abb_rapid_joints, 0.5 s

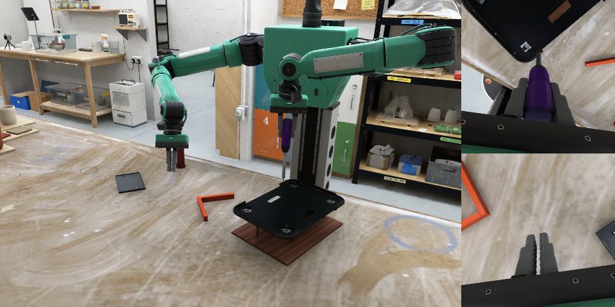R joints 66 60 -86 108 -117 54 27, 601 -286 92, 37 21 -90, 44 -90 -2, 6. L joints 105 34 -105 114 -78 78 102, 492 98 264, -4 -2 -100, 41 -91 0, 29. Torso joints 656. Base. Camera 1539 510 650, -80 -47 -38, -51 86 1
T_ROB_R: MoveAbsJ [65.7,60.2,-86.0,107.6,-117.4,53.8,27.3], vmax, fine, tool0;
T_ROB_R: g_MoveTo 5.8;
T_ROB_L: MoveAbsJ [105.1,33.7,-105.0,114.5,-78.5,78.3,102.0], vmax, fine, tool0;
T_ROB_L: g_MoveTo 28.6;
Set_torso [656.4];
Set_base [0.0,0.0,0.0];

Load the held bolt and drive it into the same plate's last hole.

T_ROB_R: MoveAbsJ [66.4,61.0,-85.0,97.6,-107.6,69.9,43.5], vmax, fine, tool0;
T_ROB_R: g_MoveTo 7.8;
T_ROB_L: MoveAbsJ [104.9,33.6,-105.2,114.5,-78.8,78.1,102.2], vmax, fine, tool0;
T_ROB_L: g_MoveTo 0.0;
Set_torso [659.7];
Set_base [0.0,0.1,0.0];
